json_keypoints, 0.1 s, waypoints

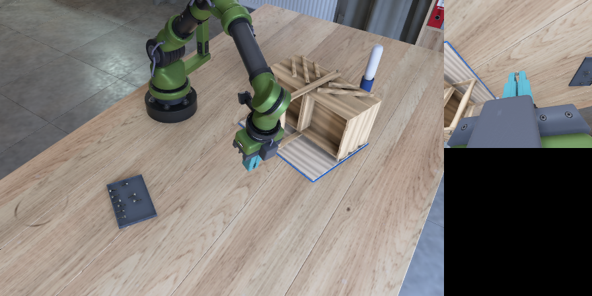R 417 -190 905, -20 11 -97, -37 -93 -3, 6. Camera 708 -728 1533, -41 59 -69, 82 57 1
{"arm": {"points": [441.3, -202.9, 1021.6, 421.6, -177.9, 905.1, 412.0, -202.2, 904.4]}}

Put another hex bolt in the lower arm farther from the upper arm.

{"arm": {"points": [459.3, -134.0, 1044.3, 448.2, -121.1, 925.1, 449.3, -141.1, 924.5]}}
